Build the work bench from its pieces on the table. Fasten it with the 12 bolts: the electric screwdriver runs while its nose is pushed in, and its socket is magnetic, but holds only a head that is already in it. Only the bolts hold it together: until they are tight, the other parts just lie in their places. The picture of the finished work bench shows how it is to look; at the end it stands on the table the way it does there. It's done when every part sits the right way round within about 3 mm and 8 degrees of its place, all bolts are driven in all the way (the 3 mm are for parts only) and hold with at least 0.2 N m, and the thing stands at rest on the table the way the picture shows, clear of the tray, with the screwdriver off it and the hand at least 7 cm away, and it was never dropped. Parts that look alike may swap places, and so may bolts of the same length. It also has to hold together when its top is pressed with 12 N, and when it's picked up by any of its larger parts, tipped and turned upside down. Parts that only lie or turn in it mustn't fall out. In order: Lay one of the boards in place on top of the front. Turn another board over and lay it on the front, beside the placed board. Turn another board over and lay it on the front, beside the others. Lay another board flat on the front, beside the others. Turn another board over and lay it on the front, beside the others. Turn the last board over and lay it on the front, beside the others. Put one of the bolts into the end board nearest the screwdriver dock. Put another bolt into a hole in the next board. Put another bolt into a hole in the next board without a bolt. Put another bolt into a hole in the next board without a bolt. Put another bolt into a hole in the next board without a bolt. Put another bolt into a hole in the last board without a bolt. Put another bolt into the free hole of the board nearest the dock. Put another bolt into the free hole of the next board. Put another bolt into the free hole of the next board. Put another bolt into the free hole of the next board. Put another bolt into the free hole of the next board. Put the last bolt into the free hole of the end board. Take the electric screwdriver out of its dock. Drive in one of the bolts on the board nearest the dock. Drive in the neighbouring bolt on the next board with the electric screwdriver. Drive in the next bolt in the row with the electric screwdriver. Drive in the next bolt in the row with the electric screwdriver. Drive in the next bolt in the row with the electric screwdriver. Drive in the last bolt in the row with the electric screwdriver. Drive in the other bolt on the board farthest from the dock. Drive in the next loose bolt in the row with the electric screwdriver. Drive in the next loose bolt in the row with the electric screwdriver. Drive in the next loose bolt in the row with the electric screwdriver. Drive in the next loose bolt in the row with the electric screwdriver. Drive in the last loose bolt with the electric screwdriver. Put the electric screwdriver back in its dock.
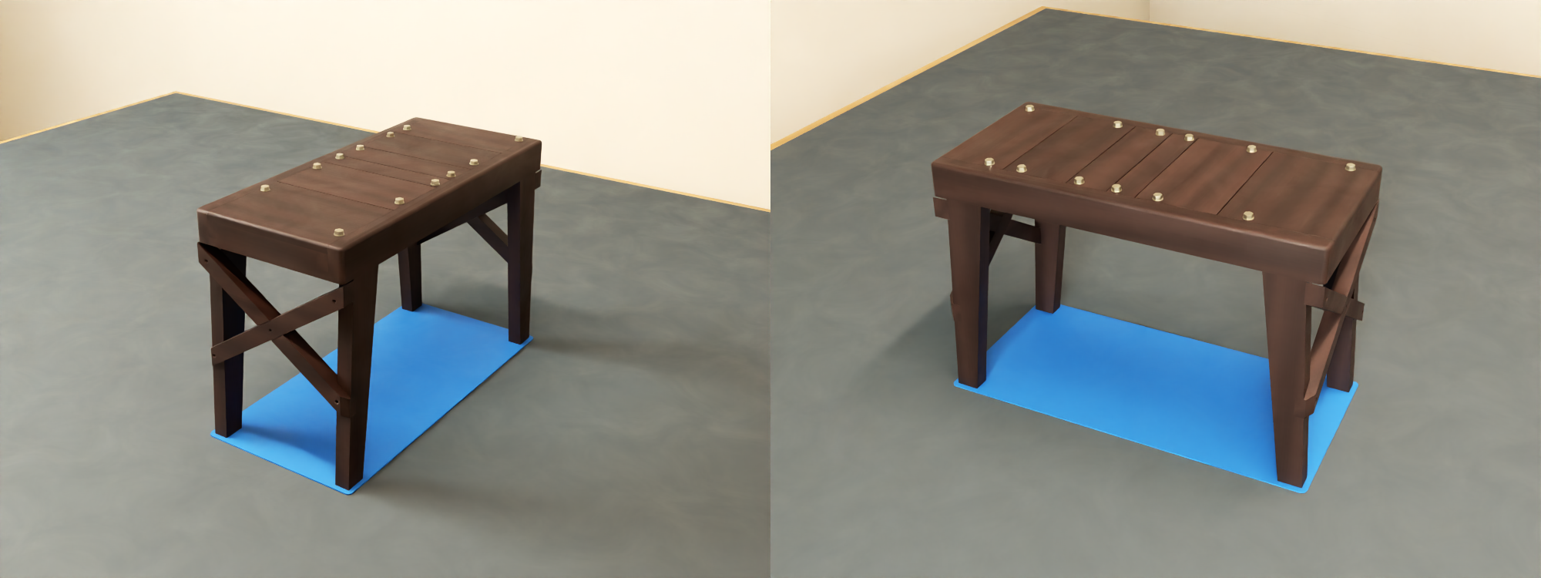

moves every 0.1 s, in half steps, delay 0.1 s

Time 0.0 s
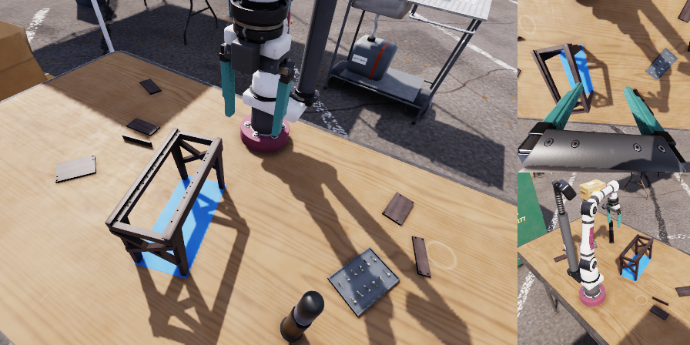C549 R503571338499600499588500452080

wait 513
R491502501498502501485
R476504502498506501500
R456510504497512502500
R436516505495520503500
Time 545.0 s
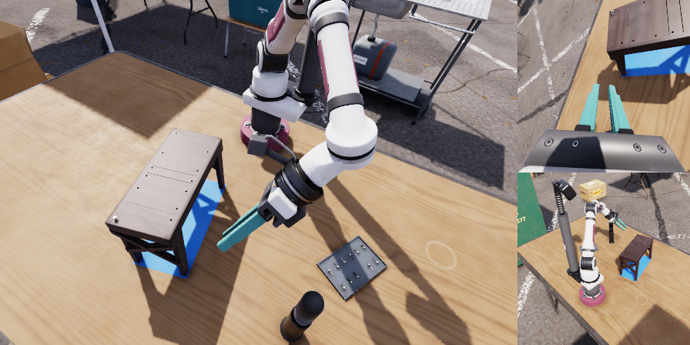C549 R496603298439576476523545586017

R606542508490508458500
R607544514492510458500
R605546518496512461500
R602548522499514462500
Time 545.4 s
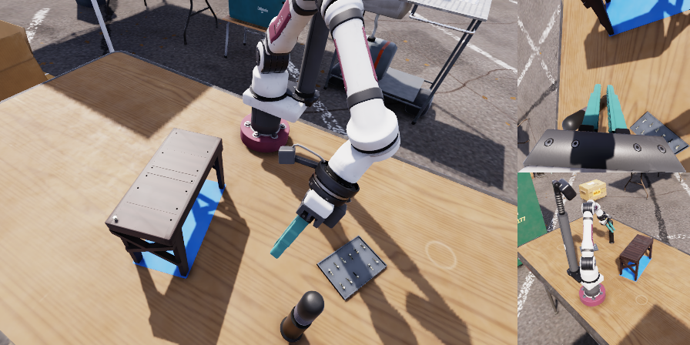C549 R522613299464589473544542579011

R602550525499516462500
R599554531502518464500
R594558536505518465500
R588560537507520468500
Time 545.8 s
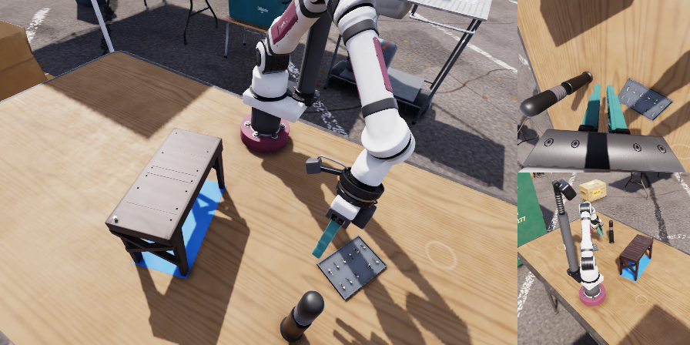C549 R544624305485596476563529572011

R579560538509522472500
R571566540510522473500
R566570538511524475500
R555566531510522481500
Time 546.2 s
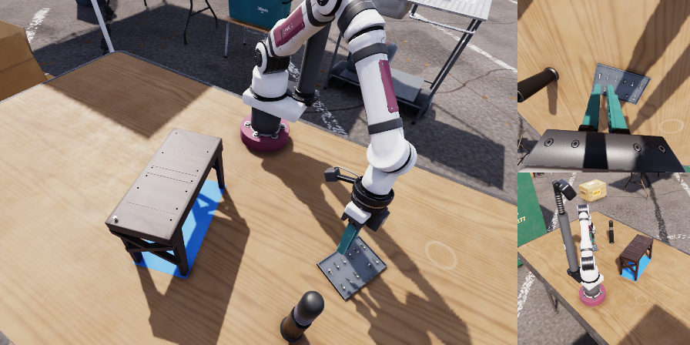C549 R560638313500598483578511562011

R538558522508516486500
R521544513504508491500
R507526505
R503512501
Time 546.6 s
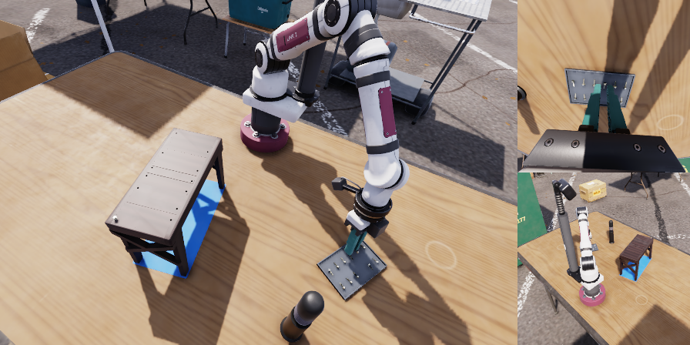C549 R568649317507599486584501554011

R500506500502500499500
hold
hold
hold
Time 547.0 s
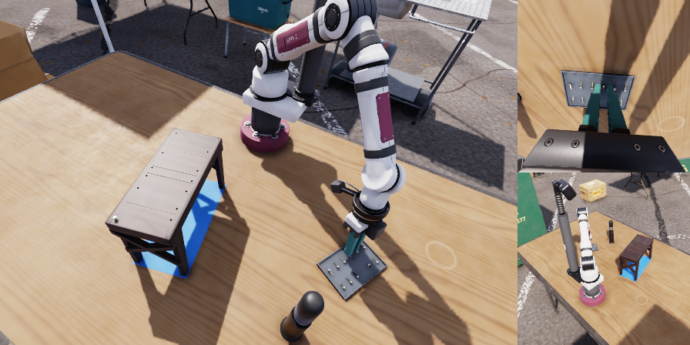C549 R568650317508599487584501554011

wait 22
R500502500500502500500
R500506500500506500500
R500510500500508500500
R501512497500508500500
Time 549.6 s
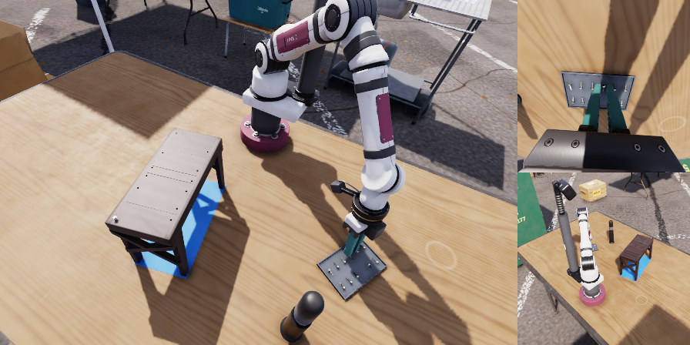C549 R568651317507599487586500551011

R501512497
R500512500
R500510500
R500506500
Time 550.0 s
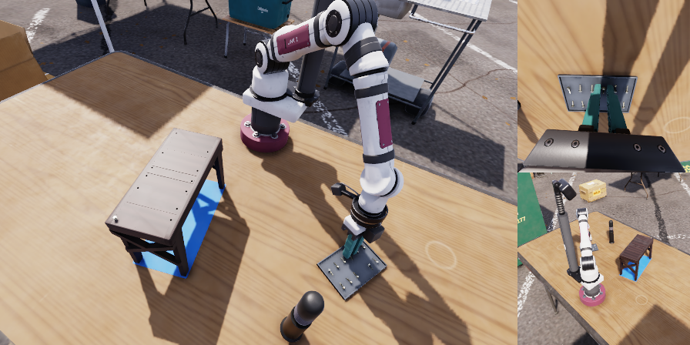C549 R568653317507599487587500549011

R500504500
hold
R500500500500500500496
hold
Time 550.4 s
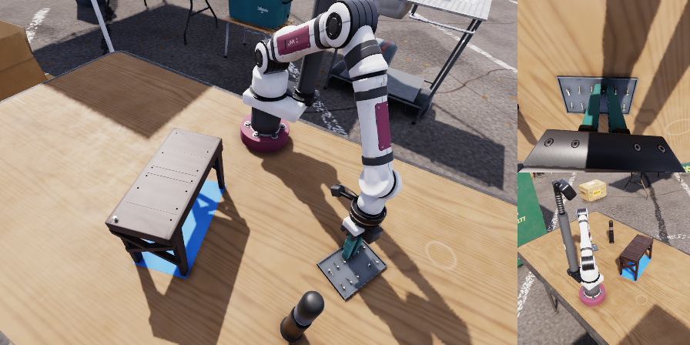C549 R568654317507599487587500549011

R500500500500500500497
hold
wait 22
R499494498
R496486498498498501500
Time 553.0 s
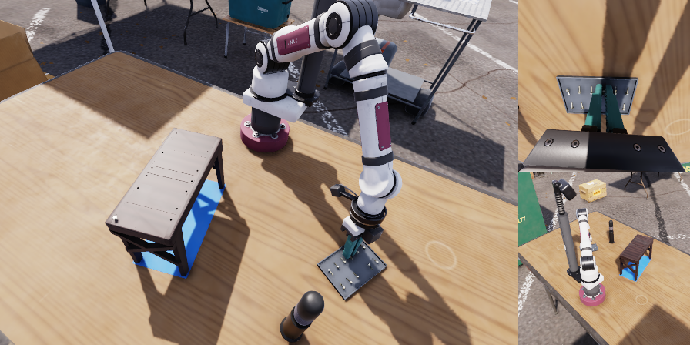C549 R568654317507599487587500549006

R482474492499494505500
R463460484497488511500
R440448477494482517500
R422440473495476524500
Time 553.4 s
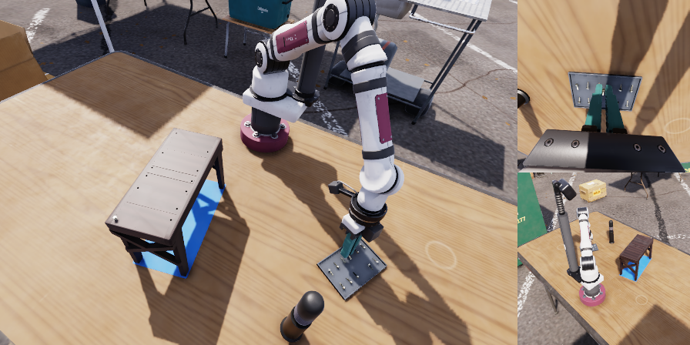C549 R563648315504599485585505553006

R408436472495476528500
R401436472495478531500
R399438477497478532500
R402438482498480533500
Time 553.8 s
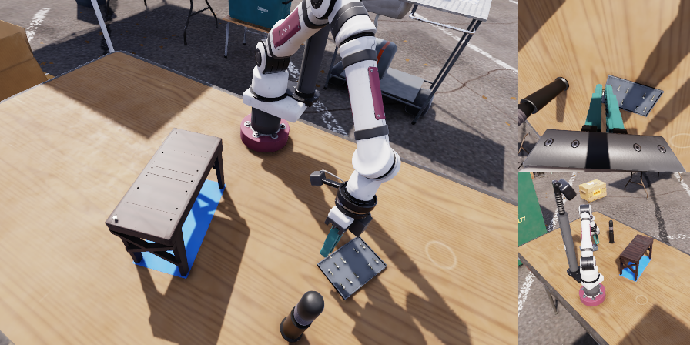C549 R542633309486597480569524568006

R404440486498484533500
R404442490501486534500
R404446493504486535500
R401448497505488536500
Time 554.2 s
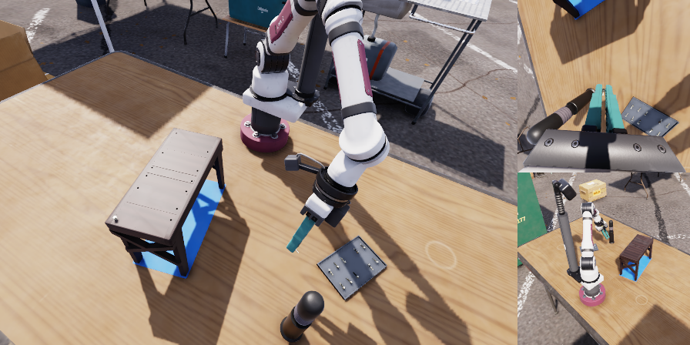C549 R523621306470593477555536575006

R400446502507488537500
R400446507510490538500
R399448512511492540500
R398452519514494540500
